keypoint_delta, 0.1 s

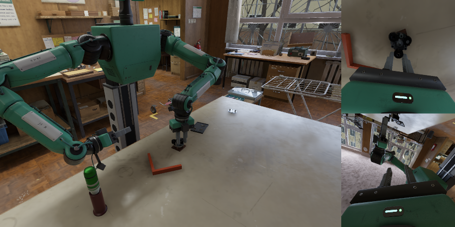R -200 418 683, 69 1 72, -63 50 59, 37. L 44 540 778, 0 100 0, 92 0 38, 25. Base. Camera 602, -1 45 89, 100 2 0

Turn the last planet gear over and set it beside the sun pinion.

R500500500500500501500500501 L501512500477500490523500509 B500500500
